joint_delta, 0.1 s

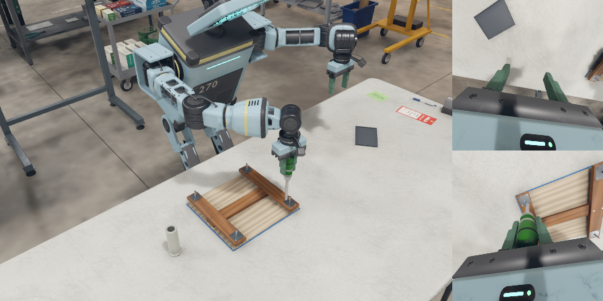R joints 113 11 -87 56 -93 91 -129, 632 -98 192, 0 0 -100, -13 -99 0, 31. L joints 107 60 -64 106 92 -110 46, 471 339 283, 0 0 -100, 0 -100 0, 70. Torso joints 425. Base. Camera 1406 -919 1122, -65 47 -60, 61 79 -4

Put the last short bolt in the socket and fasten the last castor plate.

R499479500487499499508469 L500500500501500500501500 B500500500
